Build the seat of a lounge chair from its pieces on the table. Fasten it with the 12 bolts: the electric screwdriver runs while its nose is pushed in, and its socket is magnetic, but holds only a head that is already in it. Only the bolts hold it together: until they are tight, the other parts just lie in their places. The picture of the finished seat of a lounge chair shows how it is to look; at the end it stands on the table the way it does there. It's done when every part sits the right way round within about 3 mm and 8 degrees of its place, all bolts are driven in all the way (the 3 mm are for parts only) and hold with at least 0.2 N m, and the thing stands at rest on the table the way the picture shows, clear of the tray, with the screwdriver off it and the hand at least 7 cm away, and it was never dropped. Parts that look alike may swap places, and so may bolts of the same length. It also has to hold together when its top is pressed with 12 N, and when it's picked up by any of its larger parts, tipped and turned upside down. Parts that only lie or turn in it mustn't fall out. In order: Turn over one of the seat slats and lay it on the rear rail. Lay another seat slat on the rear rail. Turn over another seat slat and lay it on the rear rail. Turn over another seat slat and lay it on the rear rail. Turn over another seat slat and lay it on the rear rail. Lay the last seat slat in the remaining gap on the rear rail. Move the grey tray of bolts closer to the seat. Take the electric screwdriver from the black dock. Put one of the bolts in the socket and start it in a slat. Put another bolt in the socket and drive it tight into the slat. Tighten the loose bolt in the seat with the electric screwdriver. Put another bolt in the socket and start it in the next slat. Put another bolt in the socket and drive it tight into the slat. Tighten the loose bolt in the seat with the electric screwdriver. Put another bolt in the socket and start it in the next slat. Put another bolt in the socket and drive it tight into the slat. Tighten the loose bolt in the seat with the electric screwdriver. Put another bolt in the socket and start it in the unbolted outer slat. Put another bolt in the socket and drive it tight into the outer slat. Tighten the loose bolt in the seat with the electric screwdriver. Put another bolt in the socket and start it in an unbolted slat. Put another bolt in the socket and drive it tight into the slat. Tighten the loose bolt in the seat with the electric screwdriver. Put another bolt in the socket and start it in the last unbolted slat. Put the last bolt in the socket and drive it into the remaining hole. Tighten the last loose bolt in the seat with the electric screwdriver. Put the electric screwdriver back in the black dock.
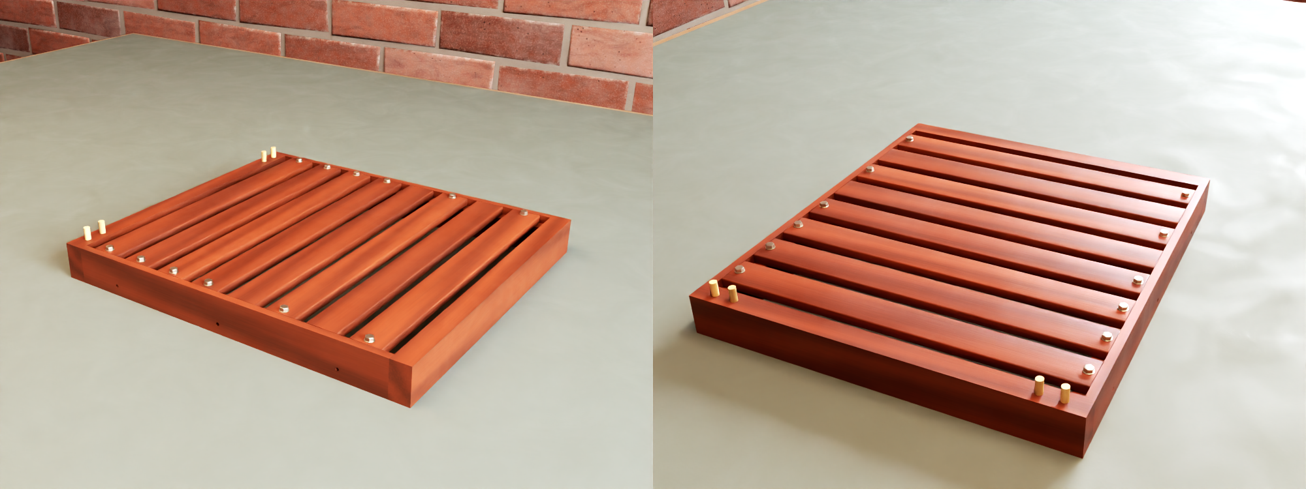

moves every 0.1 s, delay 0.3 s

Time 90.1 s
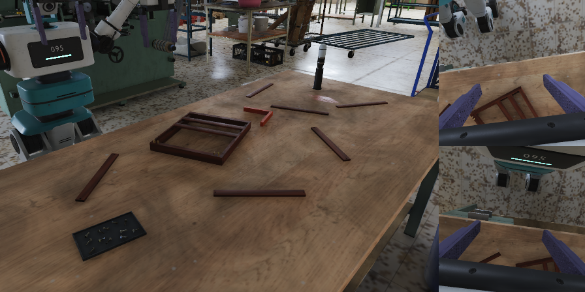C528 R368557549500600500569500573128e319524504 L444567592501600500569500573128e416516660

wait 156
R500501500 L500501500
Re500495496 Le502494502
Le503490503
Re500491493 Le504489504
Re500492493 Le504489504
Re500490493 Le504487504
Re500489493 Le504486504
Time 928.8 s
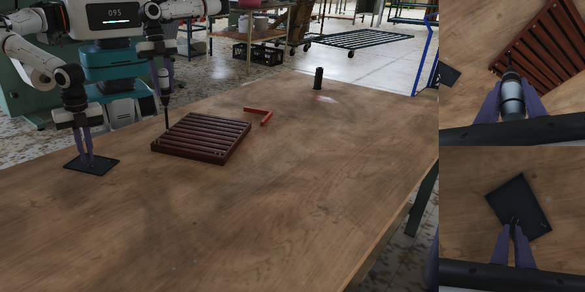C528 R402632469499600500585500552010e339541502 L457596521517594470587500550037e503531591

hold
hold
hold
R500501500500500500489
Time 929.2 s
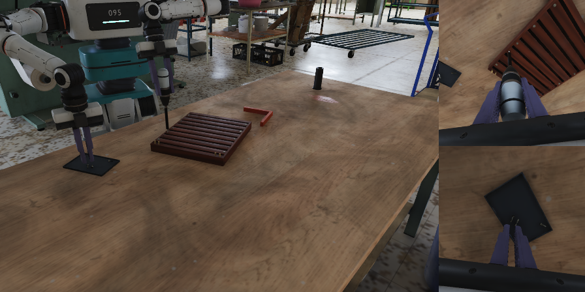C528 R402632469499600500585500552010e339541502 L457596521517594470587500550037e503531591

L501503502
L501502502
L501499501
R499502500500499500500 L502496500
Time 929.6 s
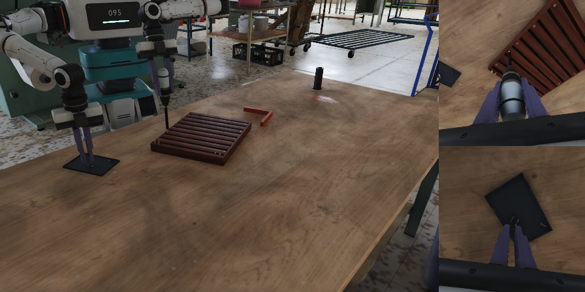C528 R402632469499600500585500552010e338541502 L457596521517594470587500550037e503531591

R496507499500496500500 L502493499
R493512499500493500500 L502490499
R494512500500494500500 L501491499
R497511501500497500500 L502495499
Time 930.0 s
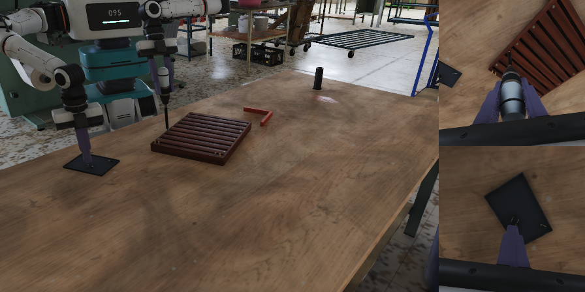C528 R402632469499600500585500552000e338542502 L457595522517594471587500550037e503530591

R498507501 L501497499
R498504502
R498502503
R497501504 L500499500
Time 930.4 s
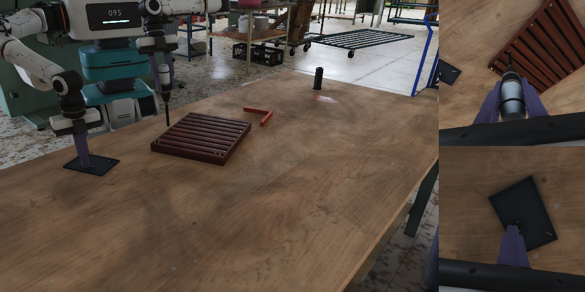C528 R400637469499600500581500559000e337544502 L458592521518594471587499550037e503529591

R497500505
R496500505
R496500505
R497499505
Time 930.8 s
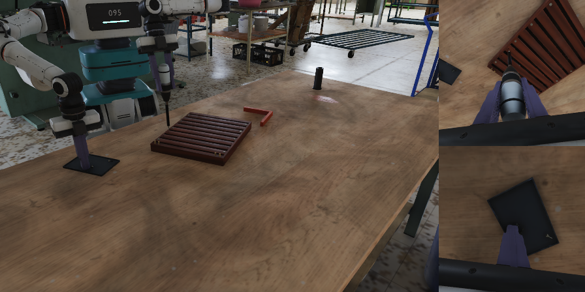C528 R399638471499600500581500559000e336544502 L458592521518594471587499550037e503529591

R497499505
R497500503
R498499502
R500497501
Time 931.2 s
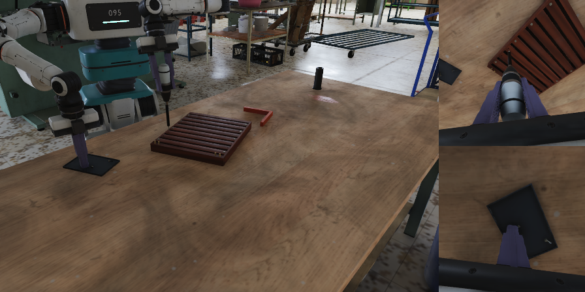C528 R397638473499600500581500559000e334544503 L458592521518594471587499550037e503529591

R501496500
R501496499500501500514
R501495498500506500511
R501495497500512500500
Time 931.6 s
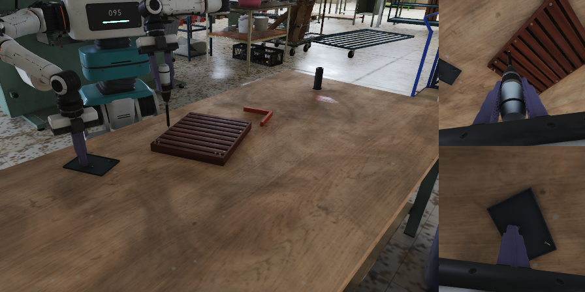C528 R396638474499600500581500559000e332543503 L458592521518594471587499550037e503529591

R502493496500521500500
R502491495500529500500
R502491496500527500500
R502494497500519500500
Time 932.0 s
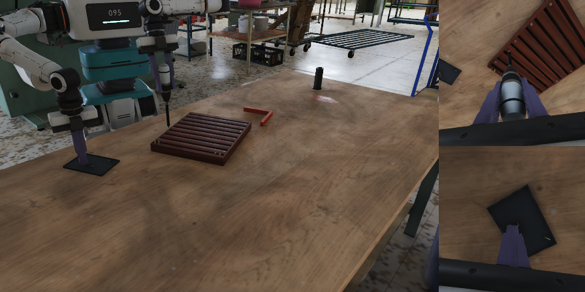C528 R397636473499600500586501551008e333542503 L458592521518594471587499550037e503529591

R501497498500510500500
hold
hold
hold
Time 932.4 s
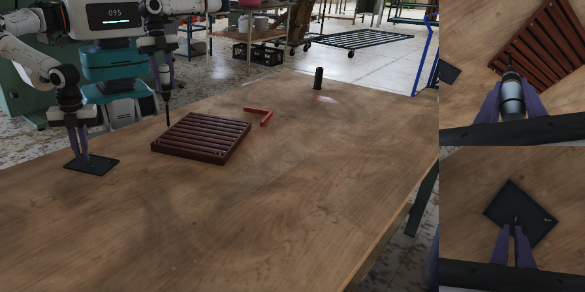C528 R398632471499600500599501517011e334541503 L458592521518594471587499550037e503529591

hold
hold
hold
hold
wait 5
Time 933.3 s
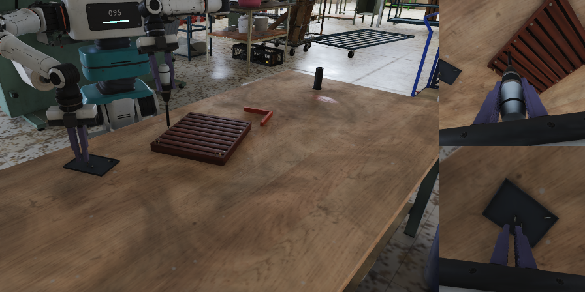C528 R398632471499600500599501514011e334541503 L458592521517594471587499550037e503529591

hold
hold
hold
hold
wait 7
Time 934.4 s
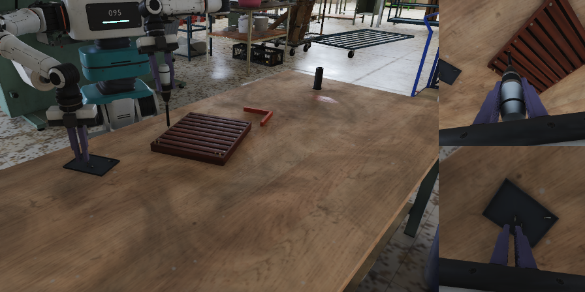C528 R398632471499600500599501514011e334541503 L458592521518594471587499550037e503529591

hold
hold
hold
hold
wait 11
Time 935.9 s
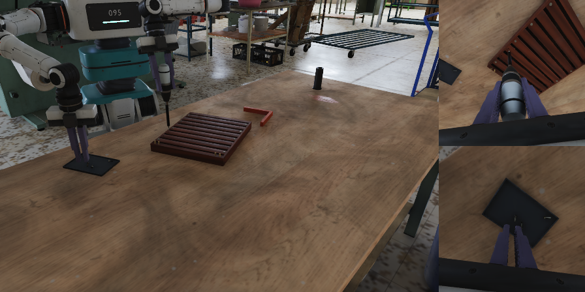C528 R398632471499600500599501514011e334541503 L458592521518594471587499550037e503529591

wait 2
R500499500500500500504 L499500501
L498502502
R500500500 L498504502
R500500501499500500500e500496500 L498505502
R500501501496500499500 L498505501
R500502502491499498500 L499504501
R500504504487499498500 L500504501
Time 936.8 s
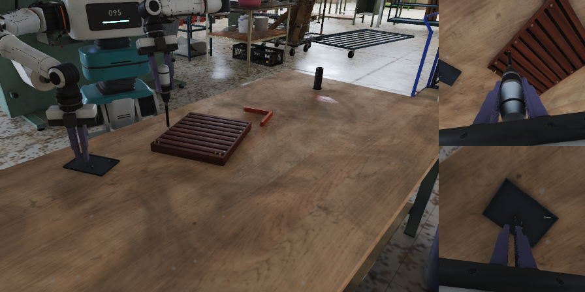C528 R398632471499600500599501514011e334541503 L458593521518594471587499550037e503530591

R501503504485499498500 L500504500
R501503505483499498500 L500503500
R501503506483499497500 L500502500
R501503505485499497500 L500502500
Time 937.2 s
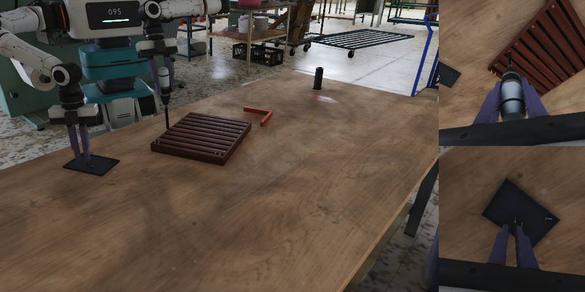C528 R397633471501600491599500515015e330539503 L458595522518594471587499550037e503530591

R501505504489499498500
R501507503493499499500
R501508501
R500507501e505500499
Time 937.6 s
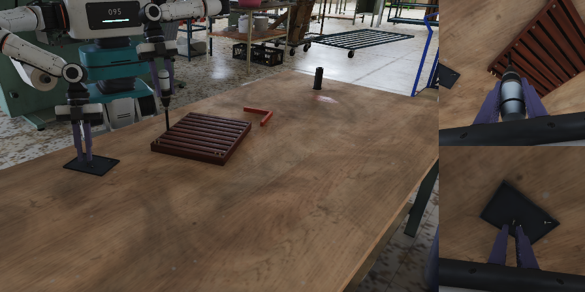C528 R398634474506593464599500516015e327538503 L458597522518594471587499550037e503531590

R500504500
R500502500
hold
hold
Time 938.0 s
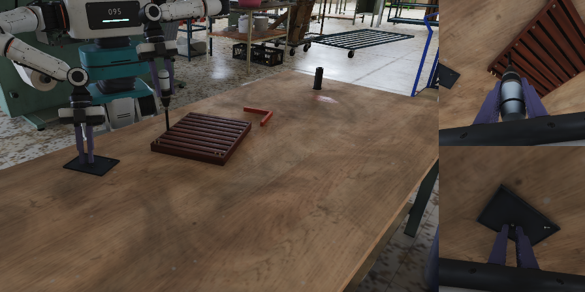C528 R398637475507591459599500517015e328539503 L458597522518594471587499550037e503531590

R500500500500500500485
hold
hold
hold
hold
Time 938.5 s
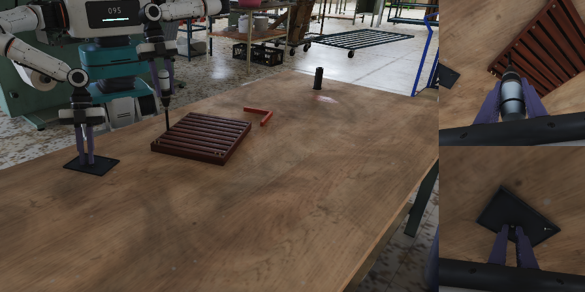C528 R398638475507591459598500517015e328539503 L458597522518594471587499550037e503531590

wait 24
R498499500 L500501500
R496499499 L500502500
R495499499 L500505500
R495500499 L500506500
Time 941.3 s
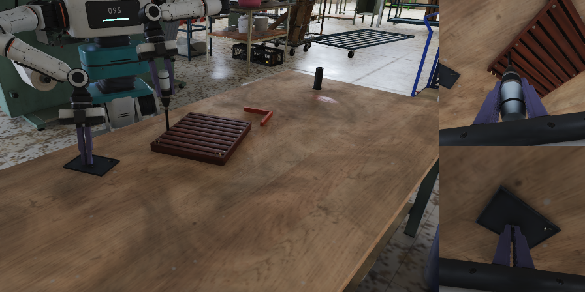C528 R398638475507591459598500517006e328539503 L458597522518594471587499550037e503531590

L500506500
R499501499500500500514
R500501500500500500504
R500501500
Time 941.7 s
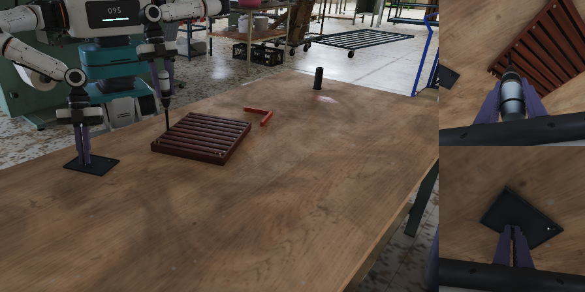C528 R396637474507591459599500517006e326539503 L458598522518594471587499550037e503531590

hold
hold
hold
hold
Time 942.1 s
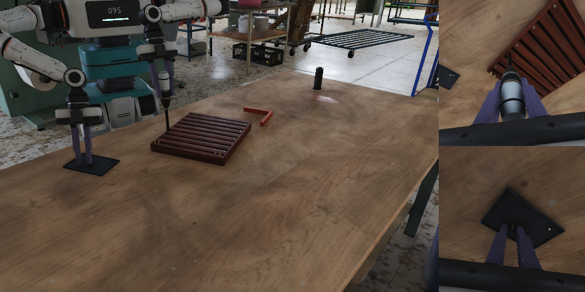C528 R396638474507591459598500517020e326539503 L458598522518594471587499550037e503531590

R500501499503500501500
R500501499507500502500
R500501498512500502500
R501502498515500502500
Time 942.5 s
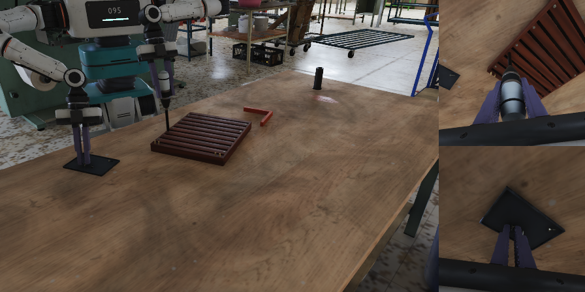C528 R396638474507591459599500517010e326539503 L458598522518594471587499550037e503531590

R501502498517500503500
R501502499517500503500
R500502498516500503500 L500502500
R500502499514500502497 L500501500
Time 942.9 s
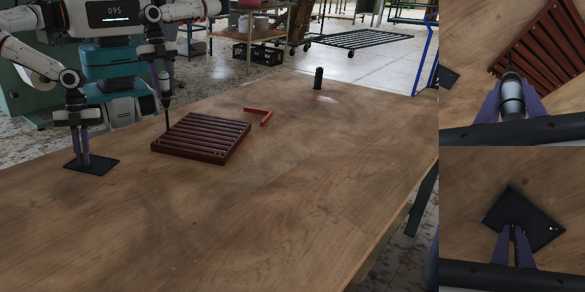C528 R396638474504596474599500517010e328539503 L458598522518594471587499550037e503531590

R501501499509500501500 L500500500
L500499500
R500500500 L500499500
hold
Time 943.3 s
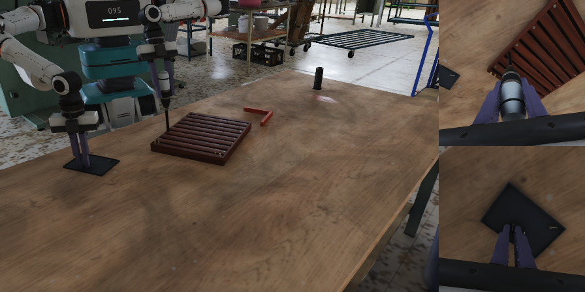C528 R396639473500600497599500517010e333541503 L458598522518594471587499550037e503531590

hold
hold
R500500501
R500500502
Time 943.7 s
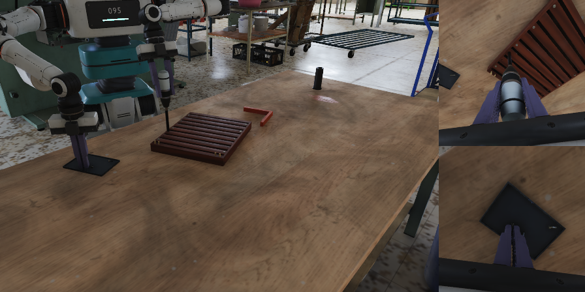C528 R396639473499600500598500517004e334542503 L458597522518594471587499550037e503531590

R499500502
R499500503
R500501503
R500501502
R500501501
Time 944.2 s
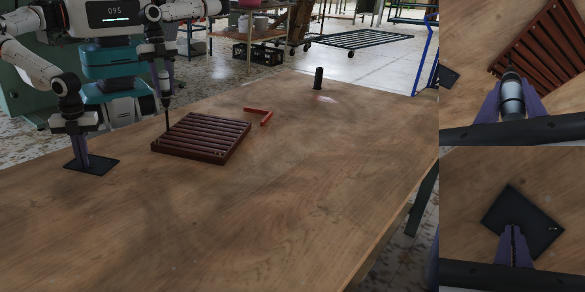C528 R396639474499600500599500517004e334542503 L458597522518594471587499550037e503531590

hold
R500500500500500500495
hold
hold
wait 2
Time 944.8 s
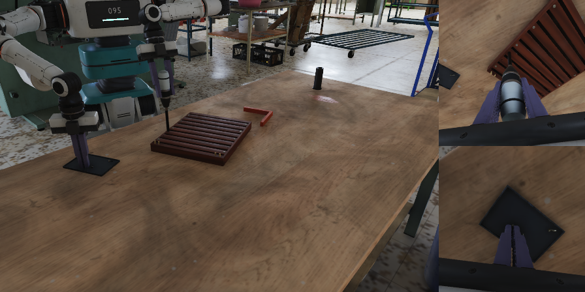C528 R396640475499600500598500517004e333542503 L458597522518594471587499550037e503531590

hold
hold
hold
hold
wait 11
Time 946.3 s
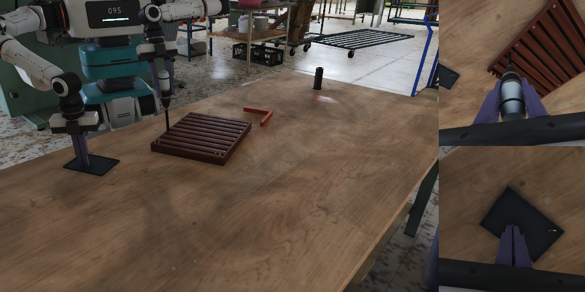C528 R396640475499600500598500517001e333542503 L458597522518594471587499550037e503531590

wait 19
R500499500 L499500500
R500497500 L498500500499500499500
R501493501501501499500 L496500500499500497500
R502490503502503498500 L494500500499500496500
R505488507503505496500 L493500501499500494500
R509488511505507493500 L491500501498500493500
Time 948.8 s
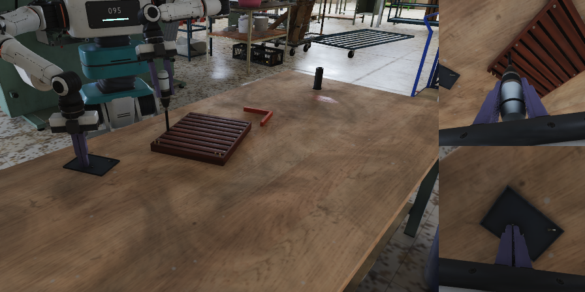C528 R396639475500600500599500517001e333541503 L457597522519594470587498550037e502531590

R513488515508510489500 L489501502498500491500
R516491519511514486500 L487501502497500490500
R518493522513516485500 L486501502497500489500
R519493523514516485500e481508504 L486502502498500489500
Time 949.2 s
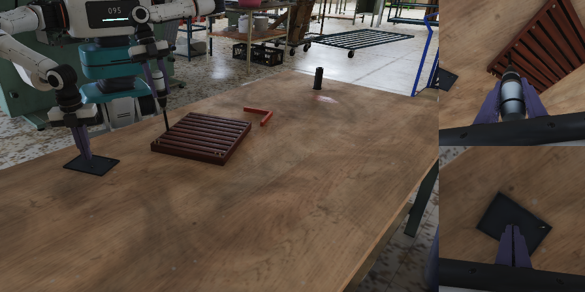C528 R399633478508599506599491508001e330540503 L453597522529591469586490550037e498529585

R519492523515516485500 L487502502498500490500
R520492523517515485500 L488501502498501491500
R520491524518514486500 L489499501498501492500
R519491524519514487500 L491497501499500494500e481491491
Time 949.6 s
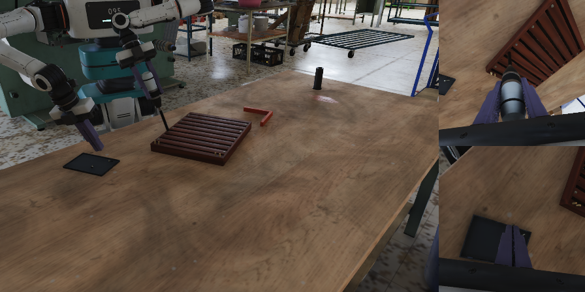C528 R407630488533592520594471481001e321543504 L447598524544583467583477551037e487527577

R519491523520513487500 L494495501499500497500e485487495
R519491523520512487500 L496492501e491486498
R518491523521512488500 L497489501500500501500
R517490524522511489500 L498484501501500503500
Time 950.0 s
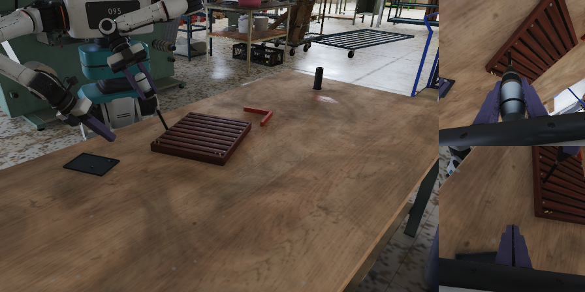C528 R415626498556576534580463452001e315549507 L443598524553577465580469551037e477526571

R516490523523509489500 L499481501501500506500
R517488522523508489500 L499478500501500509500
R517489521523507489500 L500476499502500511500
R517490521522506490500 L500475499502500512500
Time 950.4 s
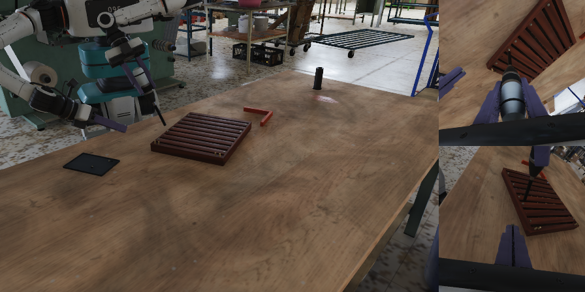C528 R422623507572555542565469431001e311557510 L442594524551578465581470551037e476521572

R517491520520504492500 L501475499502500512500
R518493519517503493500 L501477500502500512500
R518496516512502495500 L501482501502500511500
R516498512507501497500 L500487501502500509500
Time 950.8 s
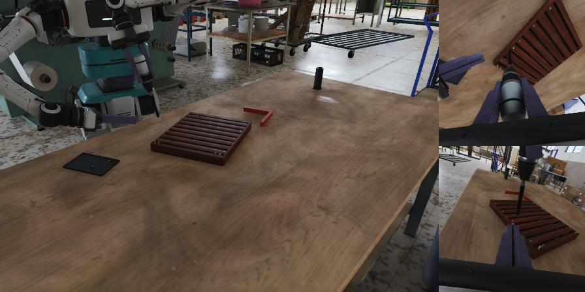C528 R431618518584524549552489415001e312568513 L442583524536587467585484550037e485518577

R512500509503500498500 L500490500501500507500
R508500505501500499500 L500493500501500505500
R505500503 L500496500501500503500
L500499500
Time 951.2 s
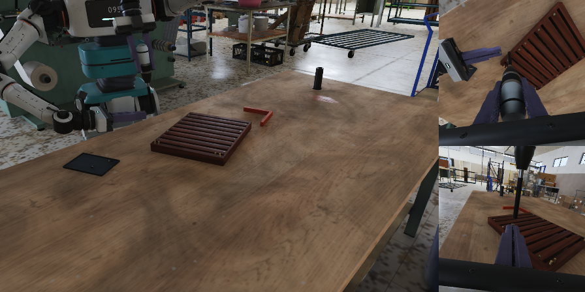C528 R438616524586511550550500413001e316576516 L442576524521593470586496550037e492517583

L500500501
L500500501
hold
hold
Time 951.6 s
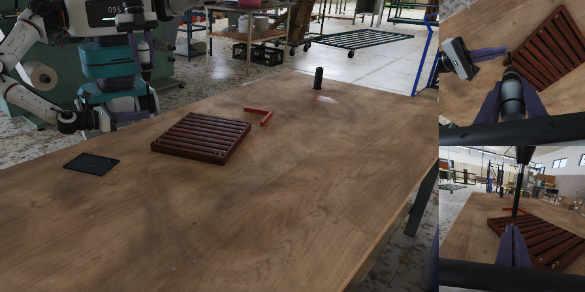C528 R440616525586510550550500413001e318577516 L442575524518594471587499550037e494518584

hold
hold
L500499500500500501500
hold
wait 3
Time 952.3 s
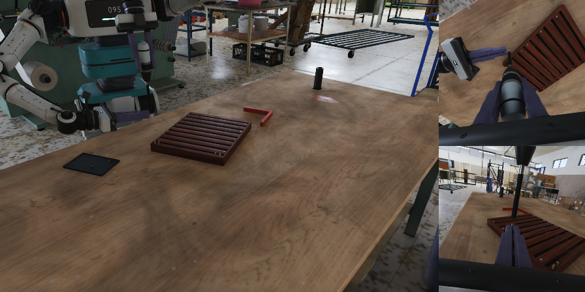C528 R440616525586510550550500413001e318577516 L442575524517594471587500550037e494518584

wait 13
L498500500
L496501498
L495503497
L495504497
L497504498
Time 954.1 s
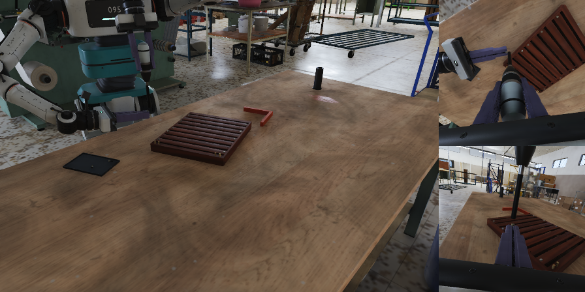C528 R440616525586510550550500413001e318577516 L442575524517594471587500550037e494518584

L499504500
L500504500
L499505500
L499506500
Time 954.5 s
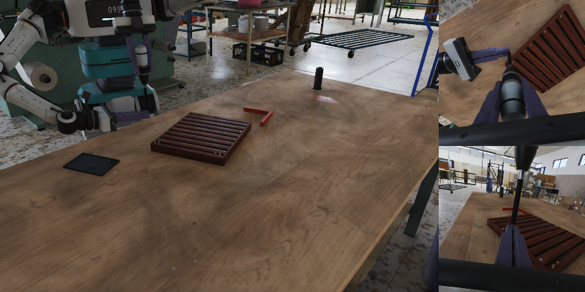C528 R440616525586510550550500413001e318577516 L440577523517594471587500550037e492519583

L499507501
L500506501
hold
L500502500
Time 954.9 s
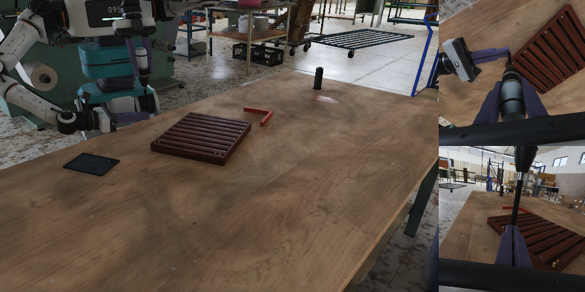C528 R439617525586511550550500413001e318577516 L440579523517594471586500550037e492520582

R500496500501500499500 L499500500
L499498500
L499498501
L500499501
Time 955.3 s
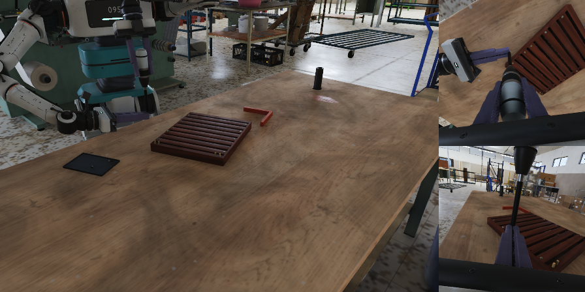C528 R440617525586511550550500413001e318577516 L441579523517594471586500550037e493520583

hold
hold
hold
hold
